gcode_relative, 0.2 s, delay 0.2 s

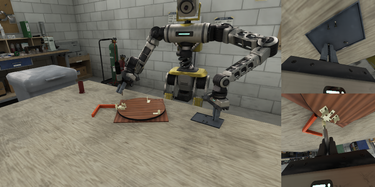R 527 -261 123, 66 -13 -74, 19 98 0, 10. L 419 280 16, 1 0 -100, -77 -64 0, 5. Base. Camera 1280 328 481, -80 -47 -37, -49 87 -4

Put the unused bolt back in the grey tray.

T1 G91 G1 X0.0 Y0.0 Z0.0 A0.0 B0.0 C0.0 S6.5
T2 G91 G1 X0.0 Y-0.1 Z5.3 A0.0 B0.0 C0.0 S9.2
